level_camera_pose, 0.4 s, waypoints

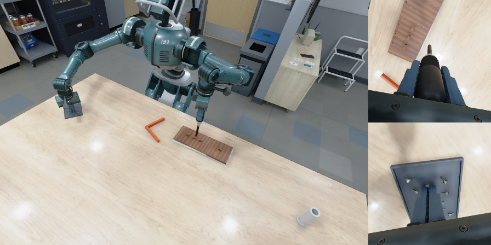R -591 835 864, -10 98 15, -85 0 -53, 2. L 122 576 617, 0 100 -1, -25 -1 -97, 33. Base. Camera 1612, 6 71 70, 100 -9 0
R352709466490598515415500447002 L531644404500600499475499403033 B500500500

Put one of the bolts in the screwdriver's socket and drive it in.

R352708466490598515415500447000 L530644404500600499475499403000
